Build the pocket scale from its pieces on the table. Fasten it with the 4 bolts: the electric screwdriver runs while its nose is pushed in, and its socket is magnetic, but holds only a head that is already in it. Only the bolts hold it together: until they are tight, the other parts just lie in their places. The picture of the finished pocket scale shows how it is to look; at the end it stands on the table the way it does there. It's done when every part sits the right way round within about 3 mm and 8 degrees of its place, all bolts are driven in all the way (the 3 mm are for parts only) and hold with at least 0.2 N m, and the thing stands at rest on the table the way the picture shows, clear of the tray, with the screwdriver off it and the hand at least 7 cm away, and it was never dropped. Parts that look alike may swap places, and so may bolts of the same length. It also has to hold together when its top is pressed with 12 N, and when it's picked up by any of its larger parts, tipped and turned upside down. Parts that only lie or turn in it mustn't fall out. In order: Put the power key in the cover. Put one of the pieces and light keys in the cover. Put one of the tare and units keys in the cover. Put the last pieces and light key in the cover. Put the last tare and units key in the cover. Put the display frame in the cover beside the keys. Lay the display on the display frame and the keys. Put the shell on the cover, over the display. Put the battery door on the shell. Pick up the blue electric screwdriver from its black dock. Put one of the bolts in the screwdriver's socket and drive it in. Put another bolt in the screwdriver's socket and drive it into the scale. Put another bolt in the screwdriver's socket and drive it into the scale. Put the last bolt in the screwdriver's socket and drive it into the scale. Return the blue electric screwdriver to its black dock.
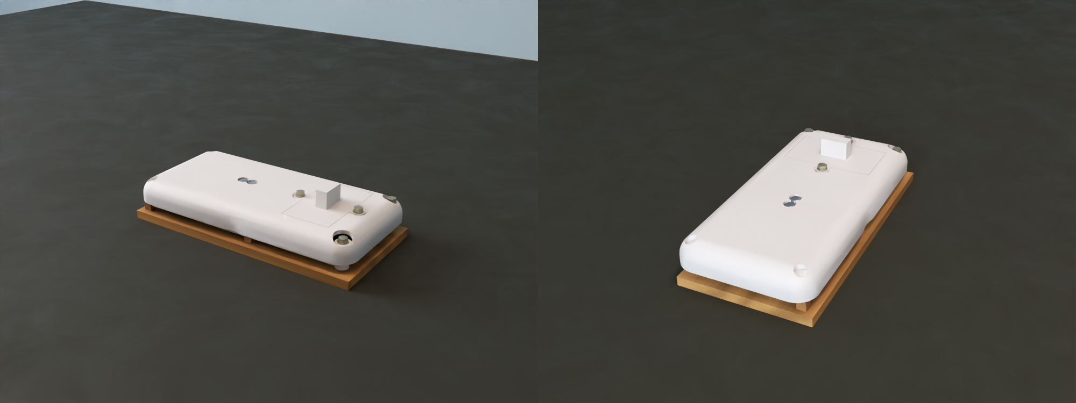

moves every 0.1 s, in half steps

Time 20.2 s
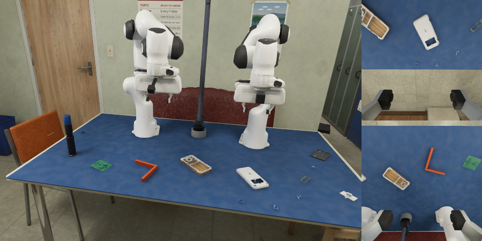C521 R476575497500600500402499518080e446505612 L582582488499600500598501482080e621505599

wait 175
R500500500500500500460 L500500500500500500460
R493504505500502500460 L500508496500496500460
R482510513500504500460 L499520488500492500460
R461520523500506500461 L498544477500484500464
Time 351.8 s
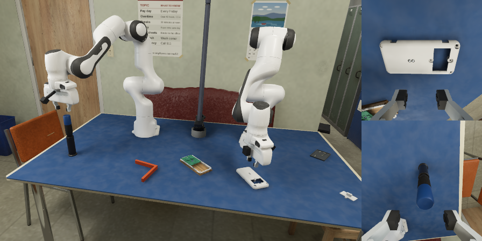C521 R350602540500600501409500541061e428506619 L587648493500600500529500404040e613509562

hold
hold
hold
R500500500
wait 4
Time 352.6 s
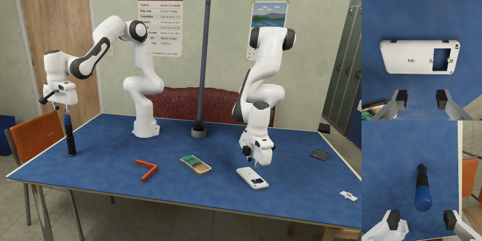C521 R349603540500600501409499542061e428506617 L587648493500600500529500404040e613509562

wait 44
L500500500500500500493
L503506495
L510516485
L516532472497500501500
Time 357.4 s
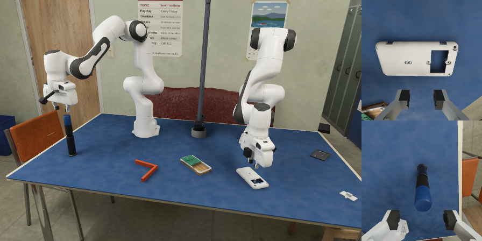C521 R349603540500600501409499542061e428506617 L589650490500600500529500404033e613510560

L523544460
L525552454498498499500
L524552452496498498500
L522548457
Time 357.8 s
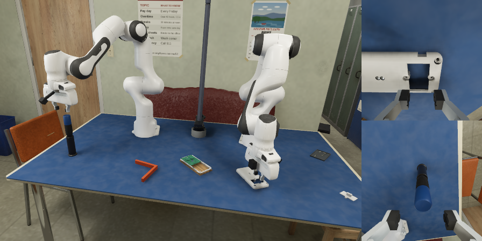C521 R349603540500600501409499542061e428506617 L594661481501600498530498405033e613517546

L519540467
L513530479497500501500
L505522491
L500514496
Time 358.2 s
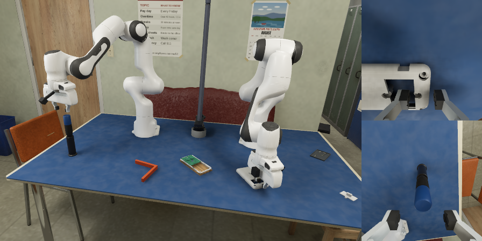C521 R349603540500600501409499542061e428506617 L596667477500600497530497405033e613522538

L499508497
L500504500
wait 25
L500500500500500500497
hold
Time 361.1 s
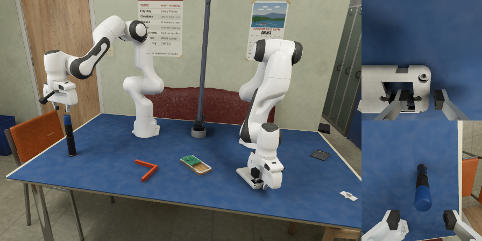C521 R349603540500600501409499542061e428506617 L596667477500600497530497405033e613523537

hold
hold
L500500500500500500497
hold
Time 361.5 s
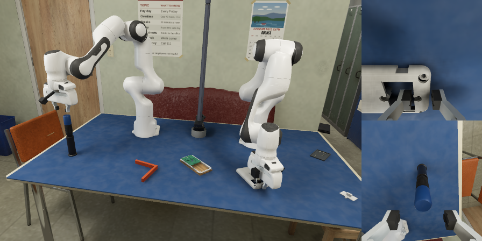C521 R349603540500600501409499542061e428506617 L596667477500600497530497405027e613523537

L500500500500500500497
hold
L500500500500500500497
hold
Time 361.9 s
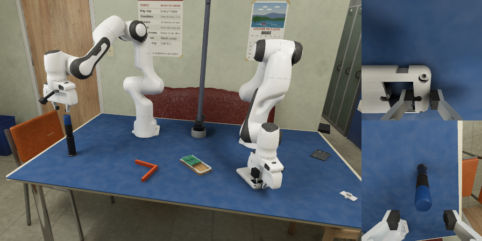C521 R349603540500600501409499542061e428506617 L596667477500600497530497405022e613523537

L500500500500500500497
hold
hold
hold
hold
hold
hold
hold
hold
hold
hold
hold
hold
hold
hold
hold
hold
hold
hold
hold
hold
hold
L500500500500500500495
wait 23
L500492500
L497476501500502500500
L487456507500516500500
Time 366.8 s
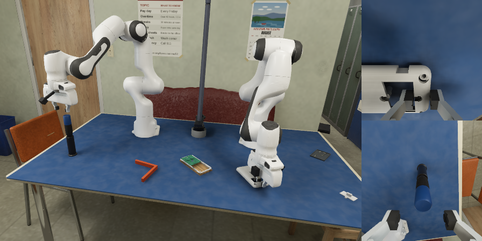C521 R349603540500600501409499542061e428506617 L595664477500600497528497404021e613522539

L473438518501536498500
L459438528501552498500
L446450536503560499500
L438472543503564499500
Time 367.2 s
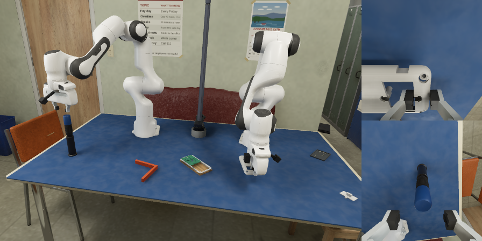C521 R349603540500600501409499542061e428506617 L586653484500600497490497401021e614514550

L435484545503564499500
L432494546503564499500
L431498548503564499500
L428500549503564499500
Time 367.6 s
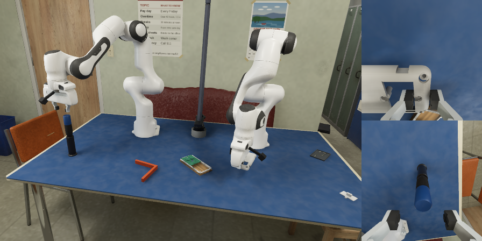C521 R349603540500600501409499542061e428506617 L571652494500600498445499417021e611512555

L426500548500562500500
L426500548500562500500
L428502549503564499500
L429500552503564499500
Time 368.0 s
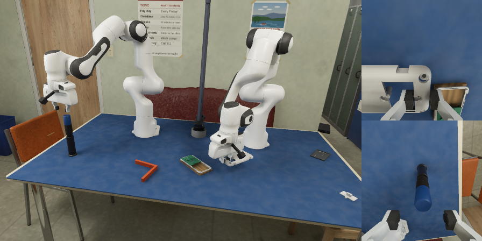C521 R349603540500600501409499542061e428506617 L556652504501600499413500451021e608512556

L429500552503562499500
L427498551502562501500
L428498549502564501500
L427498546500564500500
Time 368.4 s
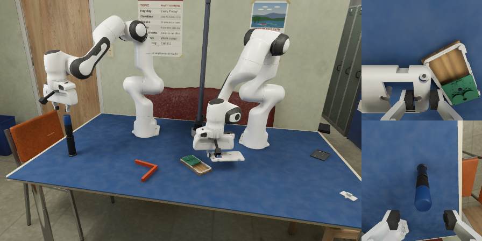C521 R349603540500600501409499542061e428506617 L541651515500600499400500497021e604513556

L427500546501562498500
L426500550503562499500
L427500551502564501500
L431506548502564501500
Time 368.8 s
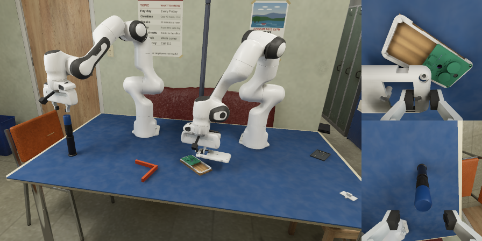C521 R349603540500600501409499542061e428506617 L526652526501600500410501543021e600516553

L433510544502562501500
L439518541502558501500
L448526536502552501500
L463532528502540501500
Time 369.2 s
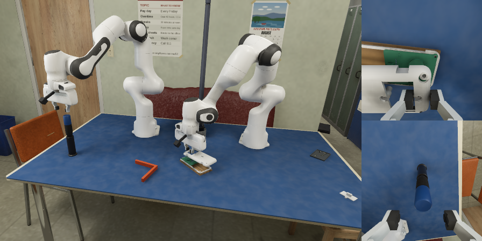C521 R349603540500600501409499542061e428506617 L514656535501600501435500576021e594522546

L478532518499524502500
L489528508499512502500
L496522504
L500514500
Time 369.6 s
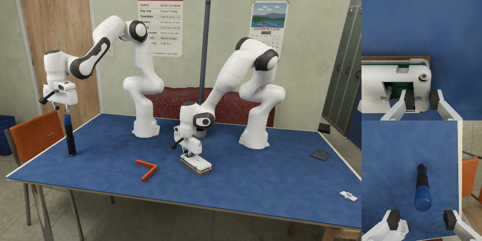C521 R349603540500600501409499542061e428506617 L512662537500600501441499581021e590526542

L500506500
hold
hold
hold
hold
hold
hold
hold
L500500500
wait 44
L499502497498500499500
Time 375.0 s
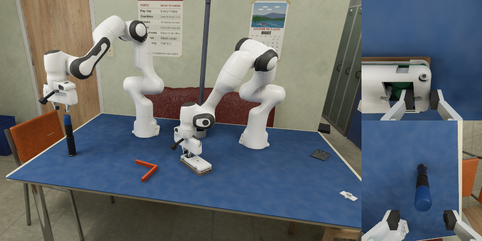C521 R349603540500600501409499542061e428506617 L512662536500600501441499581021e589527542

L497506496
L496504498498500499500
hold
L500500500
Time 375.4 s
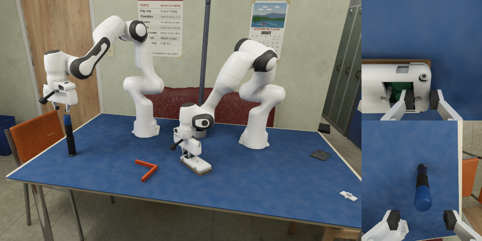C521 R349603540500600501409499542061e428506617 L511663536500600500441501581021e588527542

hold
hold
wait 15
L500502500
L500504500
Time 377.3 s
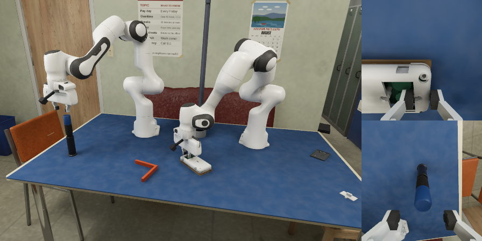C521 R349603540500600501409499542061e428506617 L511663536501600500441501581021e588528542

L500504500
hold
L500502500
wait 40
L500504500
hold
hold
hold
hold
hold
hold
hold
hold
hold
hold
hold
hold
hold
hold
hold
hold
hold
hold
hold
hold
hold
L500500500
hold
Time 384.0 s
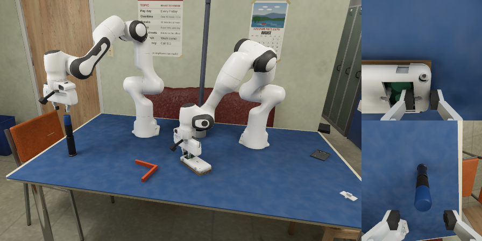C521 R349603540500600501409499542061e428506617 L511664536501600500441501581021e588528541

hold
L500500500500500500514
L500500500500500500506
hold
hold
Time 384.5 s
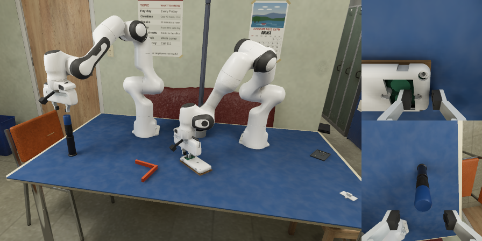C521 R349603540500600501409499542061e428506617 L511664536501600500441501581027e588528541

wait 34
L500498500
L501490498
L504482497
L512484486
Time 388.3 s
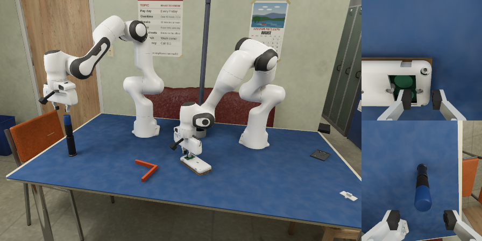C521 R349603540500600501409499542061e428506617 L512661536500600500441501581027e589527542

L521490472
L529496461
L531498462500500500495
L531502460
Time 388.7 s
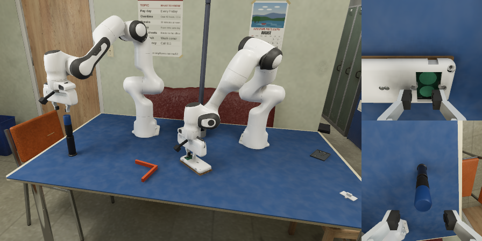C521 R349603540500600501409499542061e428506617 L518660528500600499441501581027e593525541

L529502461
L522502471500500500495
L513500482
L507500490500500500495
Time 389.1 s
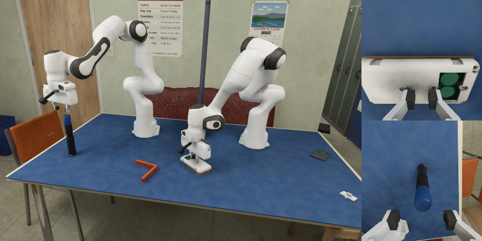C521 R349603540500600501409499542061e428506617 L522661522500600499441501581013e596525540

hold
L500504500500500500496
L499506502
L499506502
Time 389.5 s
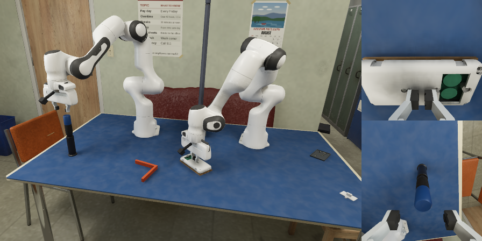C521 R349603540500600501409499542061e428506617 L522662522500600500441500581008e596525540

L500504500
L500504500
L500504500
L499502502500500500503
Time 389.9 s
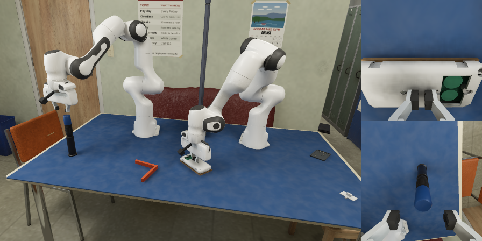C521 R349603540500600501409499542061e428506617 L522662522500600499441501581008e596526539

L500502500500500500503
L500502500500500500503
L499502502500500500497
hold
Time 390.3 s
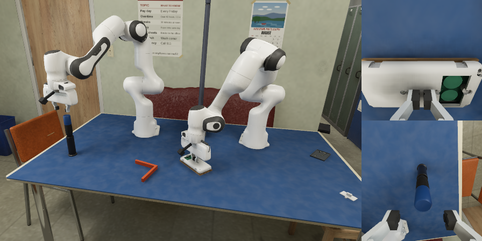C521 R349603540500600501409499542061e428506617 L522662522500600499441501581005e596526539

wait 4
L502502501500500500505
L502502501500500500505
L502502501500500500505
L500502500500500500497
hold
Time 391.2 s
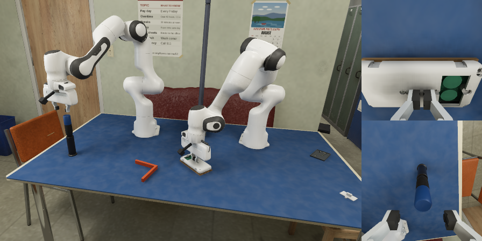C521 R349603540500600501409499542061e428506617 L522662522500600499441501581003e596526539

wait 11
L501502498
hold
hold
hold
L503502499
hold
hold
L500502500
L499502502
L497502501
hold
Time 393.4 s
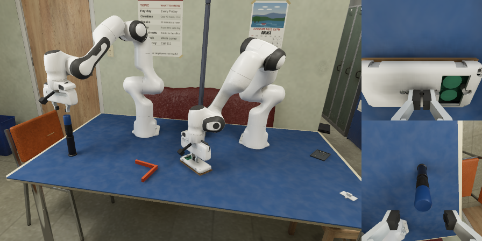C521 R349603540500600501409499542061e428506617 L522662522500600499441501581003e596526539

L496502498
hold
L497502496
L502502496
